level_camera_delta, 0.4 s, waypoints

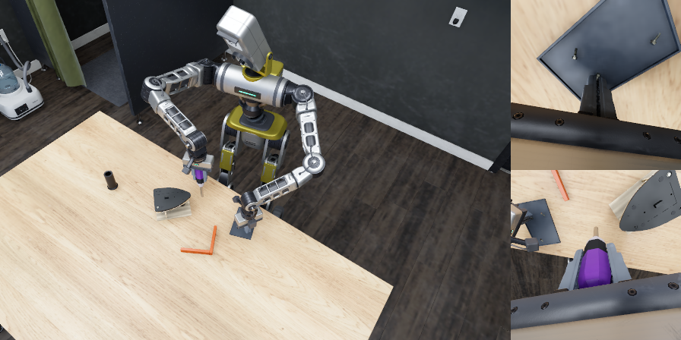R -159 1216 975, 1 100 0, -98 1 18, 32. L 41 1447 880, 0 100 0, 89 0 45, 2. Base. Camera 2222, 4 76 64, 100 -5 0

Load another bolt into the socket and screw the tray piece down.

R500499500500500500469 L500493500500500500501 B500500500
